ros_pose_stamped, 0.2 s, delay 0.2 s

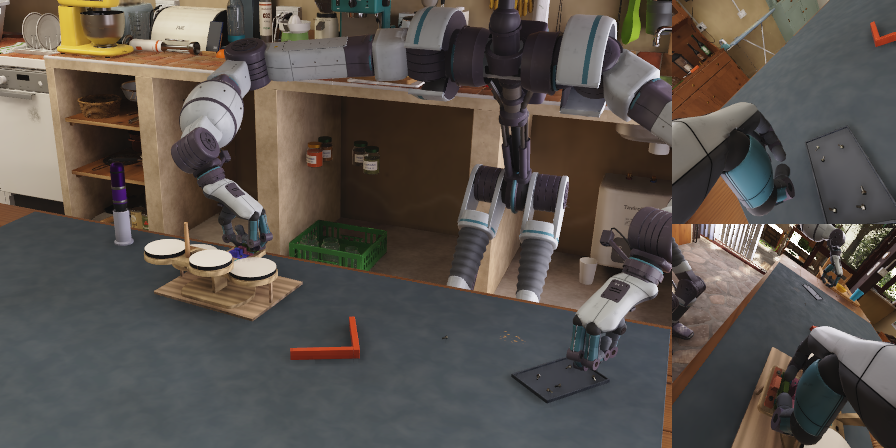R 620 -439 832, 0 0 -100, 11 99 0, 10, tips 24 36 133, 26 80 135, 9 54 92. L 781 362 830, 0 0 -100, -91 42 0, 0, tips 24 -44 134, 27 -72 136, 9 -54 93. Base. Camera 2017 472 1547, -84 -41 -37, -44 90 0
right_pose: {position: {x: 0.6197, y: -0.4388, z: 0.8316}, orientation: {x: -0.057, y: -0.998, z: 0.001, w: 0.000}}
right_gripper: {position: 0.0104}
right_thumb: {thumb_x: 0.0243, thumb_y: 0.0362, thumb_z: 0.1330}
right_index: {index_x: 0.0260, index_y: 0.0800, index_z: 0.1346}
right_middle: {middle_x: 0.0088, middle_y: 0.0539, middle_z: 0.0918}
left_pose: {position: {x: 0.7810, y: 0.3618, z: 0.8303}, orientation: {x: 0.536, y: -0.844, z: 0.001, w: 0.000}}
left_gripper: {position: 0.0000}
left_thumb: {thumb_x: 0.0245, thumb_y: -0.0442, thumb_z: 0.1338}
left_index: {index_x: 0.0268, index_y: -0.0722, index_z: 0.1357}
left_middle: {middle_x: 0.0086, middle_y: -0.0543, middle_z: 0.0926}
base: {forward: 0.0000, left: 0.0000, turn_left: 0.000}

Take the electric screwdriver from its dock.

right_pose: {position: {x: 0.6207, y: -0.4389, z: 0.8357}, orientation: {x: -0.057, y: -0.998, z: 0.001, w: 0.000}}
right_gripper: {position: 0.0106}
right_thumb: {thumb_x: 0.0243, thumb_y: 0.0359, thumb_z: 0.1330}
right_index: {index_x: 0.0258, index_y: 0.0800, index_z: 0.1345}
right_middle: {middle_x: 0.0088, middle_y: 0.0548, middle_z: 0.0923}
left_pose: {position: {x: 0.7808, y: 0.3621, z: 0.8302}, orientation: {x: 0.536, y: -0.844, z: 0.001, w: 0.000}}
left_thumb: {thumb_x: 0.0244, thumb_y: -0.0443, thumb_z: 0.1338}
left_middle: {middle_x: 0.0085, middle_y: -0.0544, middle_z: 0.0926}
base: {forward: -0.0002, left: 0.0000, turn_left: 0.000}
